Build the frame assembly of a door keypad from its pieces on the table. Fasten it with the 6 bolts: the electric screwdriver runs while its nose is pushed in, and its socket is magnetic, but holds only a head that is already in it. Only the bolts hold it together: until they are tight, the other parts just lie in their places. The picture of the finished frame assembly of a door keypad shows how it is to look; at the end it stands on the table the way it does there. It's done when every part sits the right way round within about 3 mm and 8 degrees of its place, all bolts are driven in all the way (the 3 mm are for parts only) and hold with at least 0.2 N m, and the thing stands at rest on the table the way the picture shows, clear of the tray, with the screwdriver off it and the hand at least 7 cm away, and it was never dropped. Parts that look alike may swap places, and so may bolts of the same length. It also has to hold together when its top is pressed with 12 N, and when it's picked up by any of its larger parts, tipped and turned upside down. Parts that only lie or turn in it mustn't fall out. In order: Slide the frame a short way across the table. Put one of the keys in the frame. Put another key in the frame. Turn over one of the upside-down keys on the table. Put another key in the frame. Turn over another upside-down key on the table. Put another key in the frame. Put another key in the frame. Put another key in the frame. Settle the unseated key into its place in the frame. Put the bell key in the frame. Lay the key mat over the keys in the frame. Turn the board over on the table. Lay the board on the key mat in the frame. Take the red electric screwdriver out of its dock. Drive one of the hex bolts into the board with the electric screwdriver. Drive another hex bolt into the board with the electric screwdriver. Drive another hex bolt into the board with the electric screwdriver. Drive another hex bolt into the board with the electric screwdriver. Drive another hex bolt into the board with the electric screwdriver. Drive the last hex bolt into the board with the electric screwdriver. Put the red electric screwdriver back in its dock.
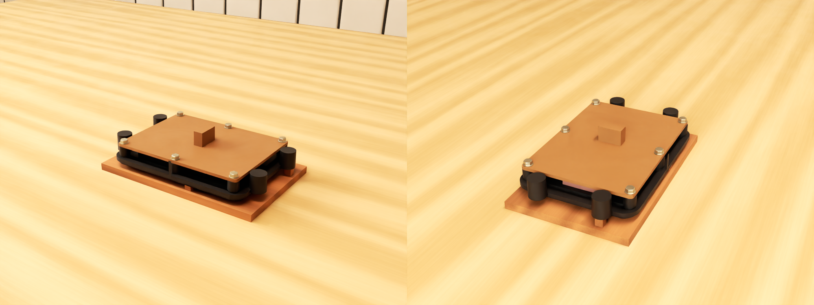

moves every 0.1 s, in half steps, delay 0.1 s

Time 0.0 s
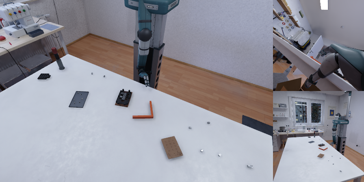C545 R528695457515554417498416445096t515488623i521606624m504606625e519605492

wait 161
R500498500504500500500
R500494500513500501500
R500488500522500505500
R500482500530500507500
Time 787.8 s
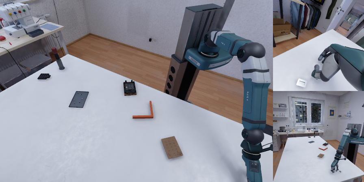C545 R639691296526596490466500406010t517529606i518564608m507543574e631580393

R537500554502494501500
R532500547503494499500
R525500535
R518498521500498500500
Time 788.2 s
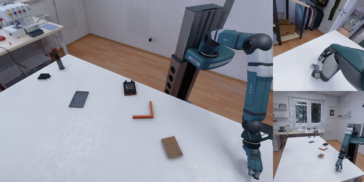C545 R646690307526596492470500405010t517529606i518564608m507543574e635572396

R509500508
hold
hold
hold
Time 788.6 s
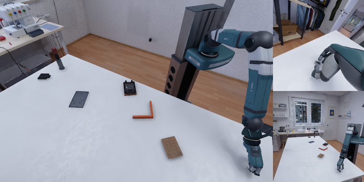C545 R649690310527596492471500404010t517529606i518564608m507543574e636571396

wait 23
R498502499
R495508492
R494514487
R495514490
R498512496
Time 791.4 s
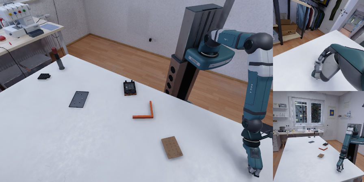C545 R648692308526596492471500404010t517529606i518564608m507543574e636573396

R498506499
hold
hold
hold
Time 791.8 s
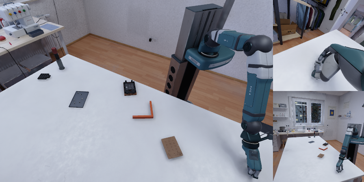C545 R647693308526596492471500404010t517529606i518564608m507543574e635574395

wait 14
Rt500505500i500495500
hold
Ri501495500
Ri501494500
Rt500501500i501495500
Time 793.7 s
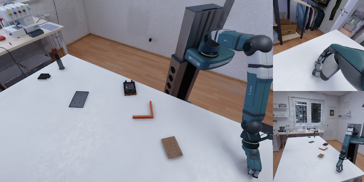C545 R647693308526596492471500404003t517533606i518560608m507543574e635574395

Rt500498500i500497500
Rt500500499i500499498m500501499
Rm500500497
Rt501503499i501498499
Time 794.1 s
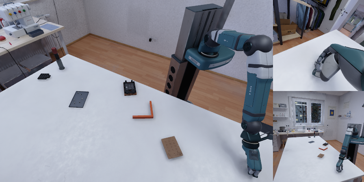C545 R647693308526596492471500404002t517532606i519556608m507543574e635574395

Ri500498500m500500497
Rm500500497
hold
Rm500500498
